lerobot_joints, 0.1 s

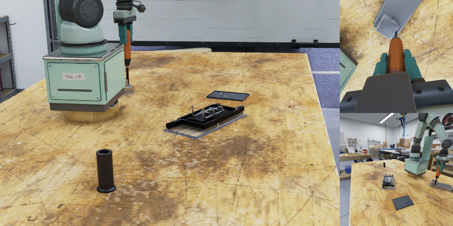R joints -48 28 41 128 -33 34 -51, 47 332 216, 0 0 -100, 26 97 0, 32. Camera 637 -1728 570, -19 94 -30, 98 19 -2
{"j1.pos": -48.1, "j2.pos": 28.1, "j3.pos": 40.7, "j4.pos": 128.3, "j5.pos": -32.8, "j6.pos": 34.2, "j7.pos": -51.4, "grip.pos": 34}

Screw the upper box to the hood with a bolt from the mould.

{"j1.pos": -48.8, "j2.pos": 28.4, "j3.pos": 40.1, "j4.pos": 128.5, "j5.pos": -33.5, "j6.pos": 33.9, "j7.pos": -50.6, "grip.pos": 1}
